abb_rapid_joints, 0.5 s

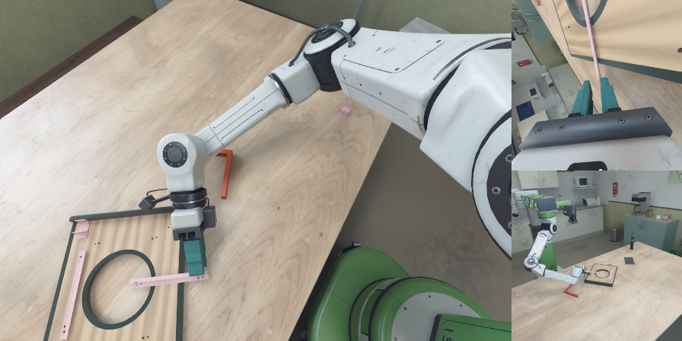R joints 53 65 -122 100 -59 60 -10, 593 175 42, -53 65 -54, 34 -42 -84, 19. Torso joints 392. Base. Head -57 63. Camera 476 142 533, 24 -38 -89, -84 -54 0
MoveAbsJ [53.3,65.1,-121.5,99.7,-58.5,60.0,-10.1], vmax, fine, tool0;
g_MoveTo 19.3;
Set_torso [392.3];
Set_base [0.0,0.0,0.0];
Set_head [-57.3,63.3];

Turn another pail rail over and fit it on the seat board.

MoveAbsJ [53.5,65.8,-120.9,100.1,-58.0,60.6,-9.8], vmax, fine, tool0;
g_MoveTo 45.3;
